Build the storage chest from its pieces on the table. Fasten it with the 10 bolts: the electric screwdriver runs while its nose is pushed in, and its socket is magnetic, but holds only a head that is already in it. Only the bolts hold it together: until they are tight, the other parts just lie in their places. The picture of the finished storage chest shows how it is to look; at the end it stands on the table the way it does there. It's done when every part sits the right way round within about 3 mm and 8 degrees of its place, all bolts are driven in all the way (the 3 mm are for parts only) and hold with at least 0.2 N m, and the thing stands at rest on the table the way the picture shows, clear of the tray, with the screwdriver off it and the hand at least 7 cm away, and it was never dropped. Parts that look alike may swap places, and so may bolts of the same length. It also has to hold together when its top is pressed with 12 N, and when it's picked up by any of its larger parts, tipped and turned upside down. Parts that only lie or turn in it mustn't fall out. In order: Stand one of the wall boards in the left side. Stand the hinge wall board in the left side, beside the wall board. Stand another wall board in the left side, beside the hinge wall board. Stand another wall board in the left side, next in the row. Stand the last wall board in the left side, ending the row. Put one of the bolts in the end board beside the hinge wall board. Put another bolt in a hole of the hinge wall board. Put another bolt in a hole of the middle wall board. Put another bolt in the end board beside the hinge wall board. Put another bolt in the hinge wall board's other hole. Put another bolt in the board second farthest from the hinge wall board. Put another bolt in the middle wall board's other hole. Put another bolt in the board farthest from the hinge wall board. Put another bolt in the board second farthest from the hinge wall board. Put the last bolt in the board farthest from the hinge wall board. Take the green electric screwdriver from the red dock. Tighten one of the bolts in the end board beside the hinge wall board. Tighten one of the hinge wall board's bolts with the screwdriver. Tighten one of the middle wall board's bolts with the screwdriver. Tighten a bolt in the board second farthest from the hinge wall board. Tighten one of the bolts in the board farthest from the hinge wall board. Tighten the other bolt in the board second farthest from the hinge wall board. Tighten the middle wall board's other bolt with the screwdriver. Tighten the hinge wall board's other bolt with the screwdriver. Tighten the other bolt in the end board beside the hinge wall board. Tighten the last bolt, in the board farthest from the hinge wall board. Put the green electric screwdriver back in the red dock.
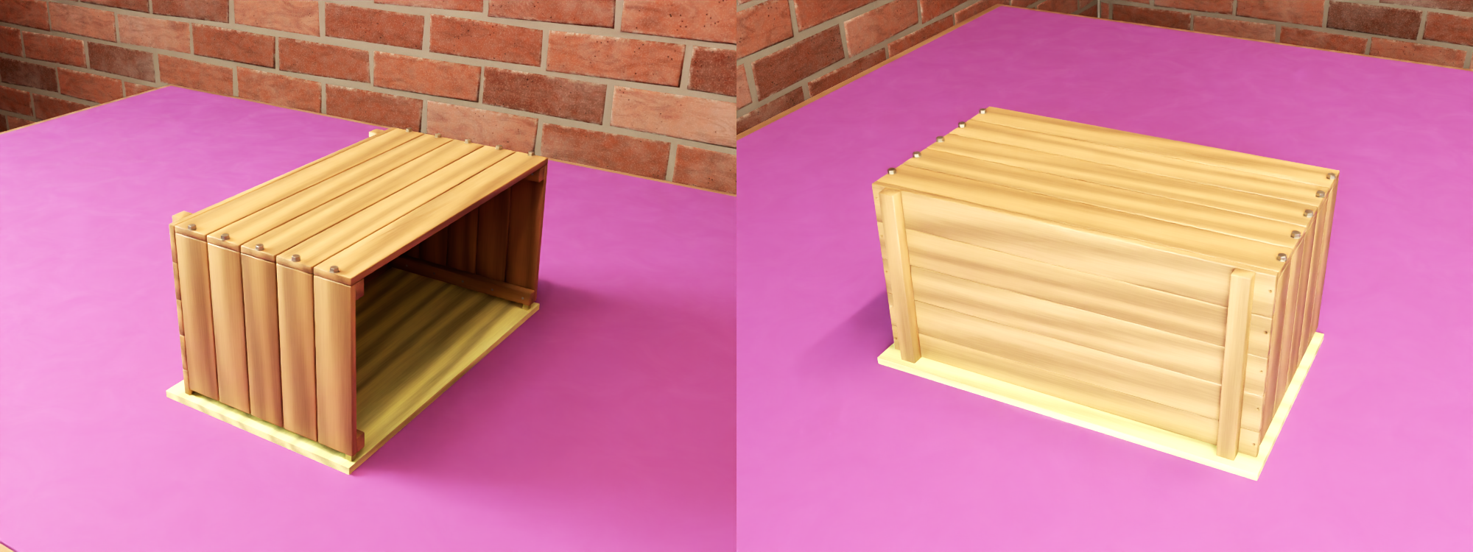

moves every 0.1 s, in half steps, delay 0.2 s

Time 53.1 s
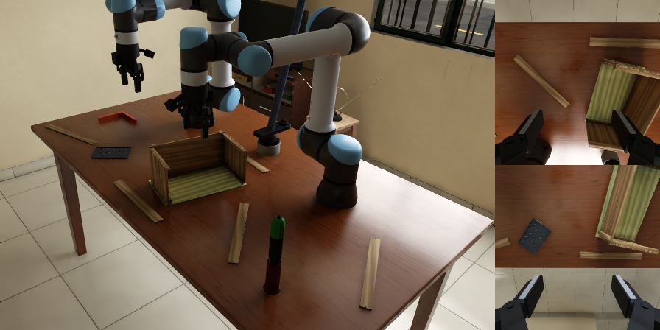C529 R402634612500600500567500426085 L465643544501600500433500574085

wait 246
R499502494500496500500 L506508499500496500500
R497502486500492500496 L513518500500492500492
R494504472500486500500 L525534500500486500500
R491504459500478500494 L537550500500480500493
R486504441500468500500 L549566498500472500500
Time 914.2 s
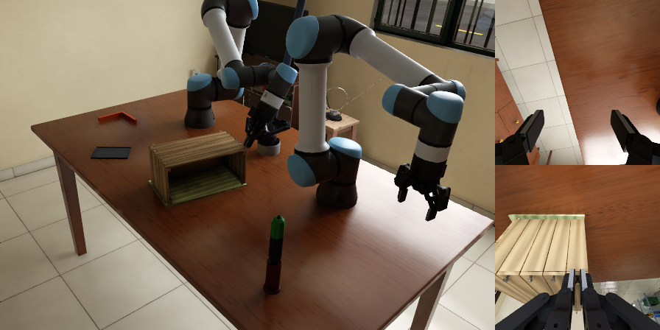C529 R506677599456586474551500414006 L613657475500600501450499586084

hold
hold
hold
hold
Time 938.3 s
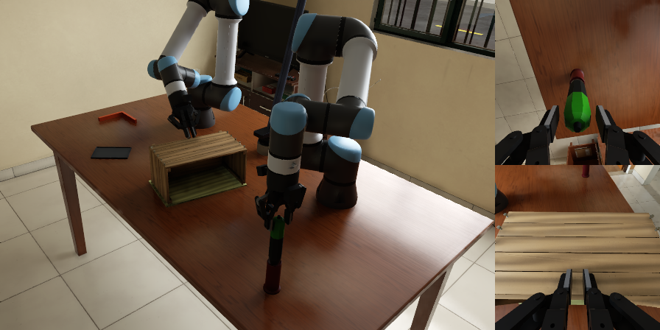C529 R454674607536571439414500449014 L525666464500600500585500552050

L502514499
L500504500500500500503
L500500500500500500503
L500500500500500500495
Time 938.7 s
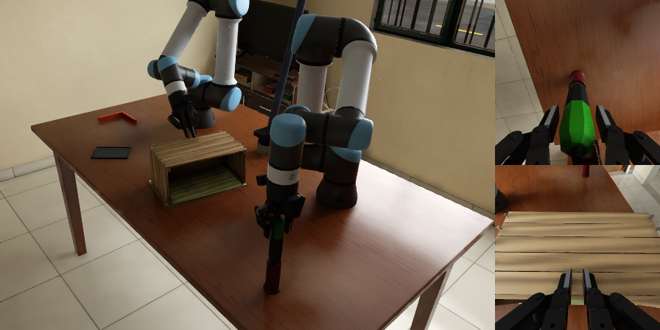C529 R454674607536571439414500449014 L525671464500600500585500552050

hold
hold
hold
hold
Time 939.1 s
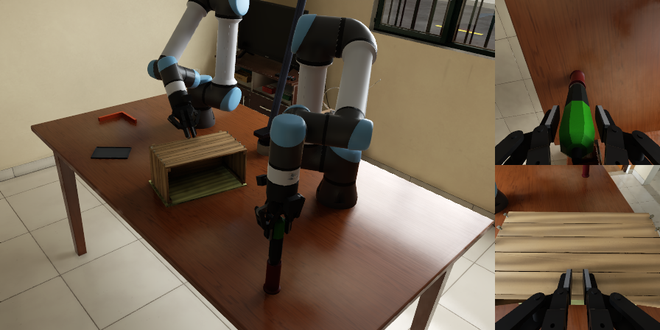C529 R454674607536571439414500449014 L525671464500600500585500552048

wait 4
L500500500500500500488
hold
hold
hold
L500500500500500500492
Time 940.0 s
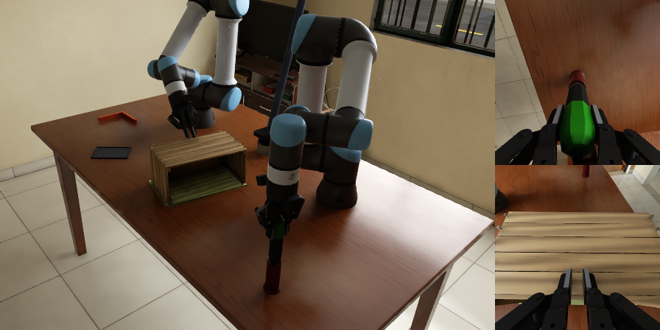C529 R454674607536571439414500449014 L525671464500600500585500552036

hold
L500500500500500500490
L500500500500500500490
L500500500500500500490
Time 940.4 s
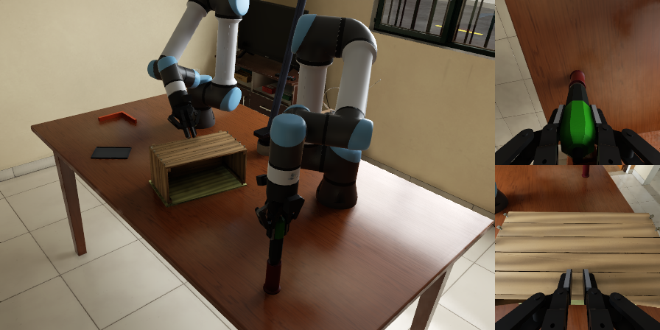C529 R454674607536571439414500449014 L525671464500600500585500552033

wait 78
R500502500
R500504500
R500506500
R500506500
R500504500
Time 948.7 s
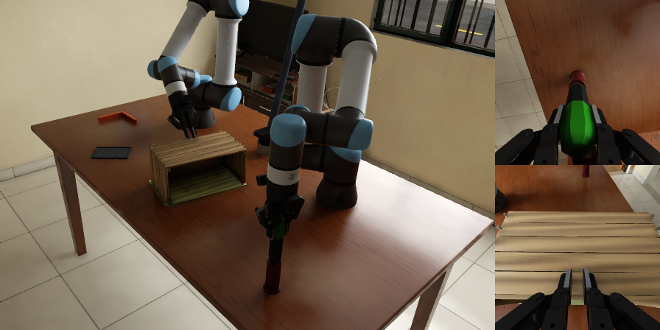C529 R454674607536571439414500449014 L525671464500600500585500552033

R500504500
R500504500
R500504500
R500504500
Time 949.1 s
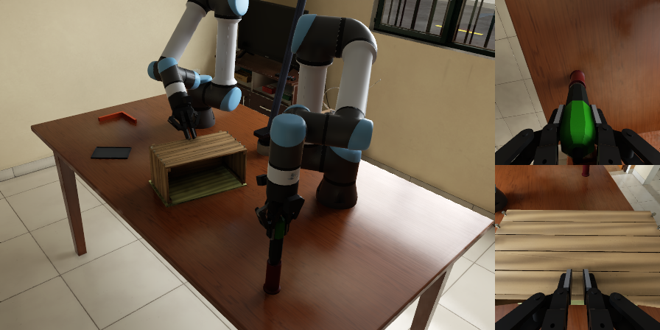C529 R454675607536571439414500449014 L525671464500600500585500552033

R500504500
R500504500
hold
hold
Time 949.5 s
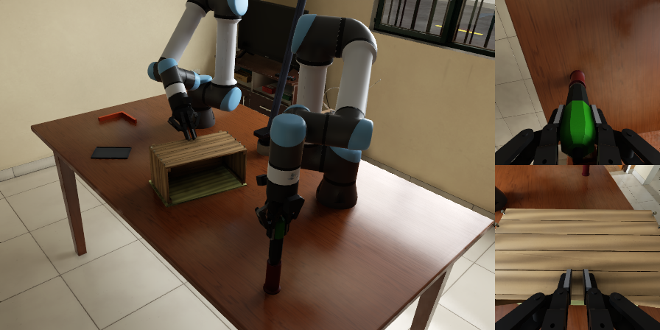C529 R454676607536570439414500449014 L525671464500600500585500552033

hold
hold
R500506500
hold
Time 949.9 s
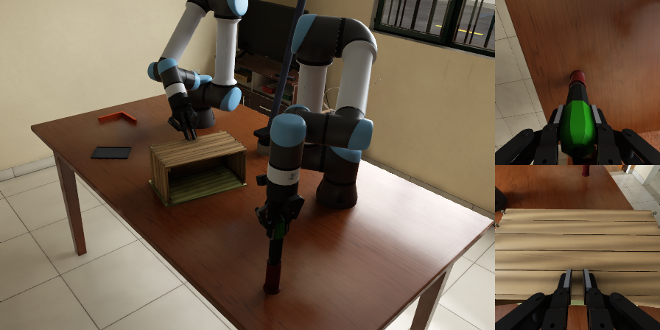C529 R454676607536570439414500449014 L525671464500600500585500552033

R500504500
hold
hold
hold
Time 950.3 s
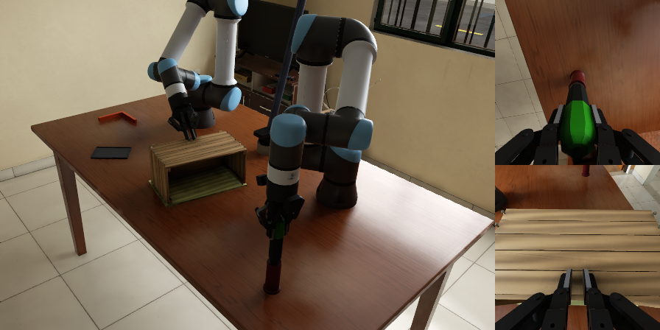C529 R454676607537570439414500449014 L525671464500600500585500552033

hold
hold
hold
hold
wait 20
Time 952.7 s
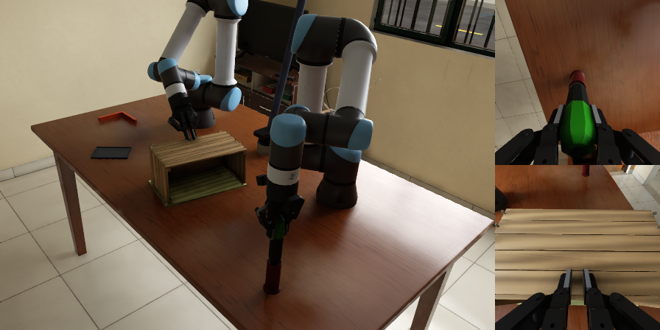C529 R454676607537570439414500449014 L525671464500600500585500552033

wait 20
L500498500
L500490500
L500476500
L500452500
L499432498
L499422498
L500424500
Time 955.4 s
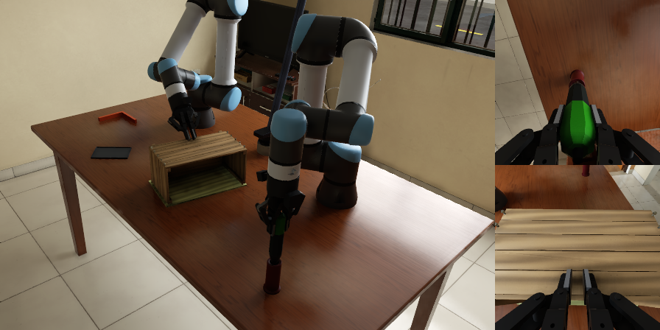C529 R454676607537570439414500449014 L525666464500600500585500552033

L500422500
L498424501
L494432506500498500500
L484442516500494500500
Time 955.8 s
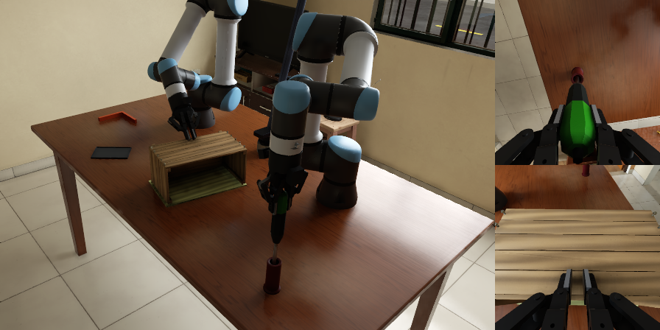C529 R454676607537570439414500449014 L525647464500600500585500552033

L461458542500486500500
R500506500 L442472566500478500500
L435480577500472500500
R500504500 L433484578502472499500
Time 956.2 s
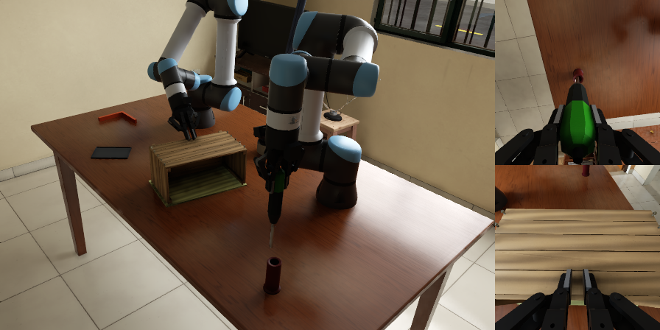C529 R454676607537570439414500449014 L519637471500600500581500559033

L432484580501472502500
L434484579501472502500
L436486578501472502500
L436486578503472501500
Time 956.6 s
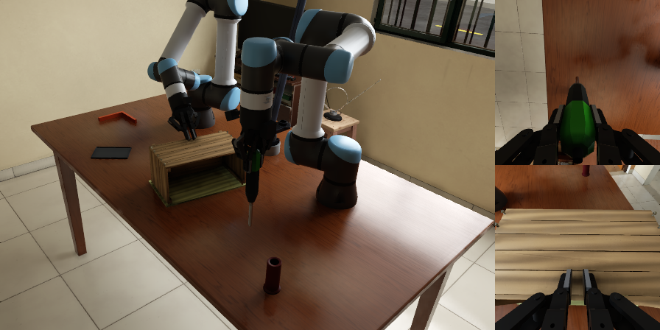C529 R454676607537570439414500449014 L504633488500600499566500575033

L432486580501472502500
L430488580501472502500
L432488580501472502500
L435488581503472501500
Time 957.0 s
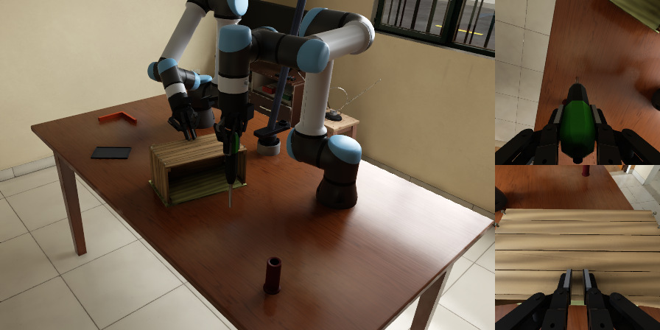C529 R454676607537570439414500449014 L490631506500600499549500587033

L436488578501472502500
L433490578501472502500
L431490579501474502500
L431488583503474501500
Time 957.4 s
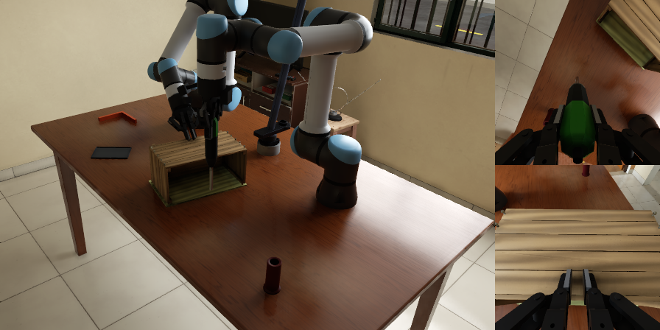C529 R454676607537570439414500449014 L475629524500600499529501596033

L433488582503472501500
L435488581501472502500
L433488582501472502500
L433488582501472502500
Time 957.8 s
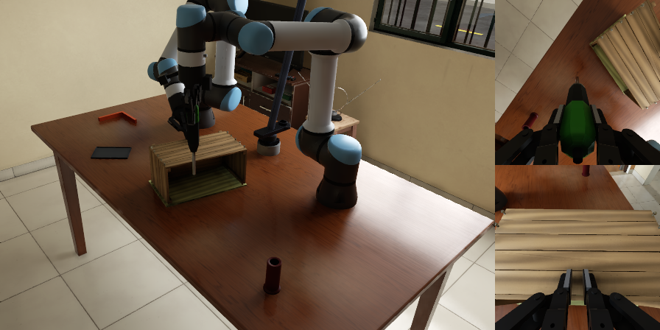C529 R454676607537570439414500449014 L461627542500600500508500600033

L433488582503472501500
L434486579503472501500
L432486576501472502500
L431488574500472500500
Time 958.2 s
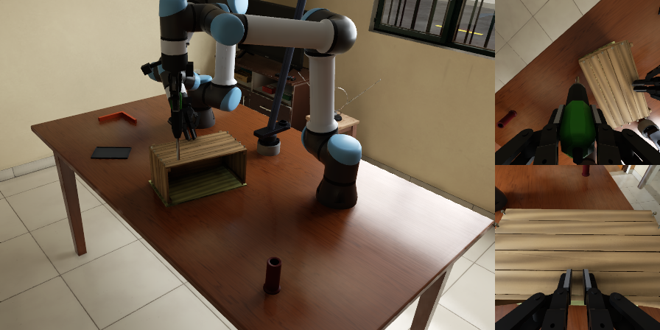C529 R454676607537570439414500449014 L448625558500600500489500599033

L431490579500472500500
L431490583501472502500
L435488581501472502500
L438492575503474501500
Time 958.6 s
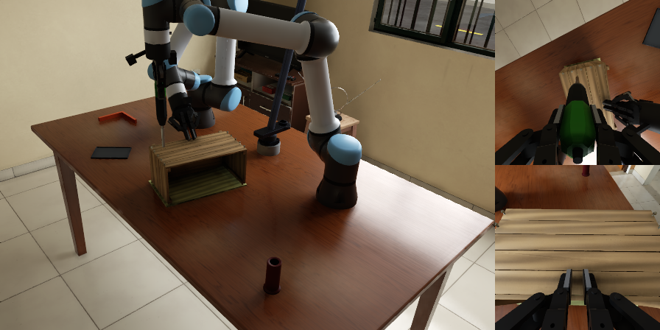C529 R454676607537570439414500449014 L433622575500600499468501595033

L455506554503482501500
L474520532501488502500
L489524513
L498522501
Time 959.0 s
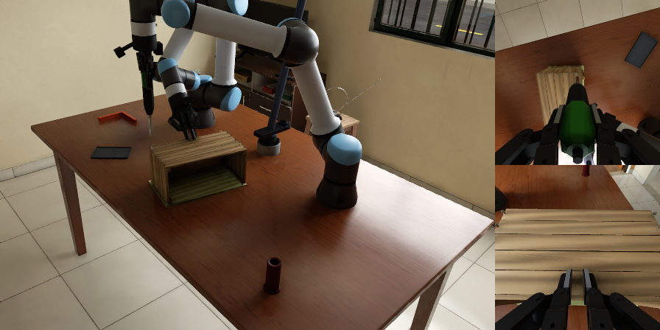C529 R454676607537570439414500449014 L420622591500600500450500587033

L501510497
hold
hold
hold
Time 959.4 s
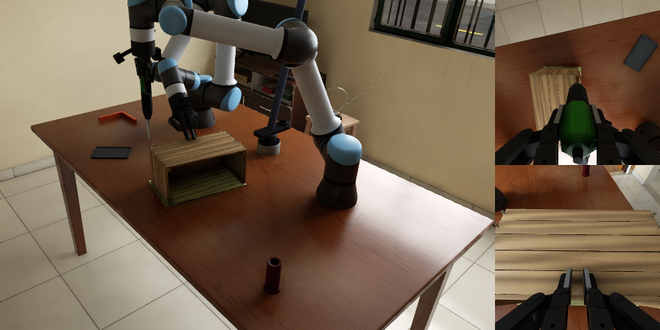C529 R454676607537570439414500449014 L419626592499600500449500586033

hold
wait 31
L504498495
L508500489
L508504482
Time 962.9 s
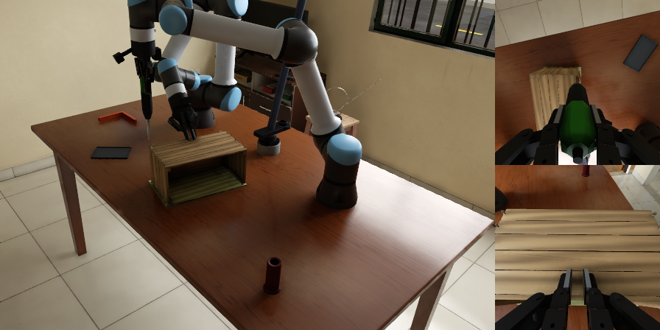C529 R454676607537570439414500449014 L419626592499600500449500586033

L510508481
R500506500 L508510486
L504510495
R500504500 L502506499
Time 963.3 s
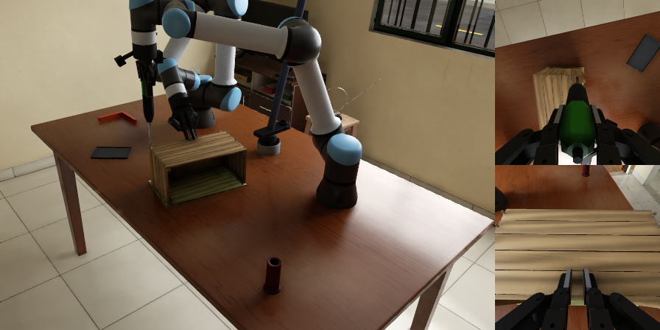C529 R454676607537570439414500449014 L421628588499600500449500586033

hold
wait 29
L500500500
L500504500
L500508500
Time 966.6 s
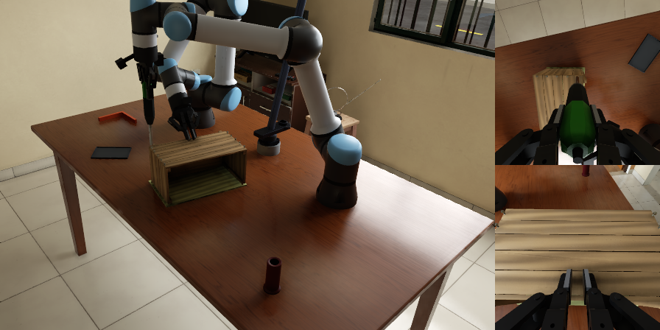C529 R454676607537570439414500449014 L422629588499600500449500586033

L500510500
L500508500
L500508500
L498510501
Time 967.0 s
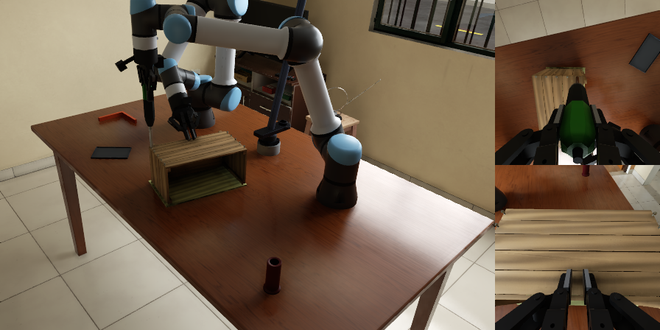C529 R454676607537570439414500449014 L421631588499600500449500586033

hold
hold
L500506500
L500506500
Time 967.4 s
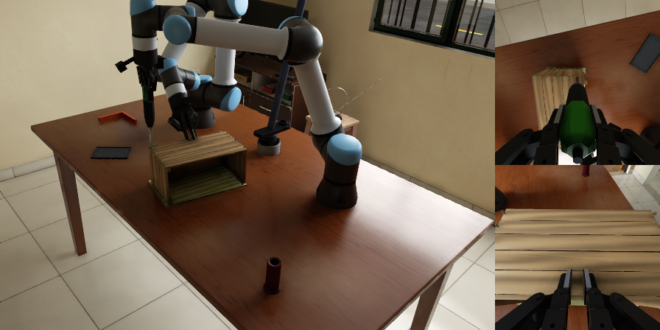C529 R454676607537570439414500449014 L421632588499600499449500586033

L500506500
L500508500
hold
hold
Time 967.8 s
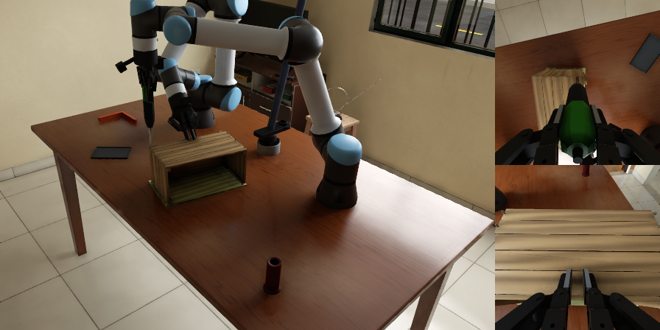C529 R454676607537570439414500449014 L421632588499600499449500586033

L500508500
hold
hold
L500508500
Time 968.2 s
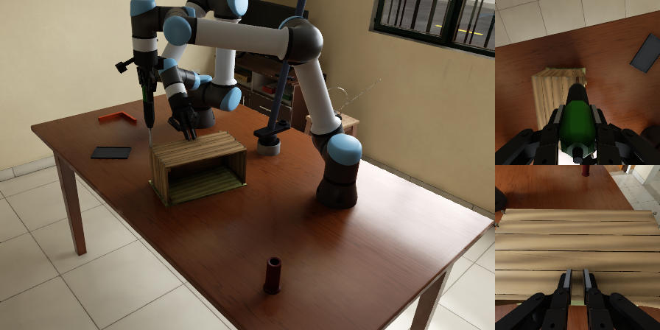C529 R454676607536570439414500449014 L421633588499600499449500586033

hold
R500506500 L500508500
hold
L500508500
